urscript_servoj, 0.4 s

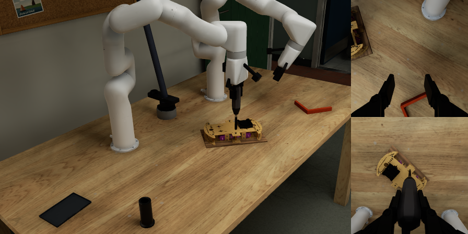R joints 30 3 11 113 0 64 38, 430 -15 236, 0 2 -100, 3 -100 -2, 33. L joints 75 16 -94 122 19 87 1, 400 381 190, -39 -22 -89, -49 87 0, 60. Camera 1227 -1187 815, -63 64 -44, 73 68 -6
servoj([0.5189, 0.0446, 0.1834, 1.9669, 0.0082, 1.1234, 0.6719]) # right
rq_move(160) # right
servoj([1.3111, 0.2802, -1.6345, 2.1305, 0.3377, 1.5200, 0.0221]) # left
rq_move(84) # left

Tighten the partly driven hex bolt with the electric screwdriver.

servoj([0.4797, -0.1467, 0.1972, 2.1187, 0.0476, 1.1593, 0.6641]) # right
rq_move(255) # right
